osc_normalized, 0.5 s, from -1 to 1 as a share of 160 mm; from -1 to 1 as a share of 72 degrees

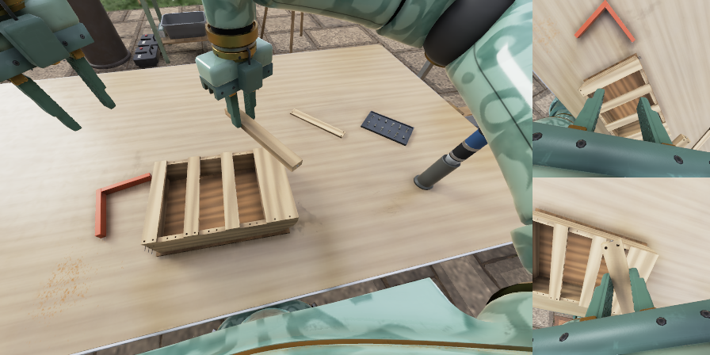R 513 -34 202, 0 0 -100, 48 -88 0, 23. L 488 193 273, 0 0 -100, 74 -67 0, 46. Base. Head -12 57. Camera 200 -14 457, 53 -11 -84, -21 -98 0

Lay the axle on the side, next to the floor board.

[-0.183, 0.026, -0.094, 0.001, 0.001, 0.479, 0.75, -0.096, 0.377, -0.084, -0.005, 0.002, -0.473, 0.16, 0.000, 0.000, 0.000, 0.000, 0.000]
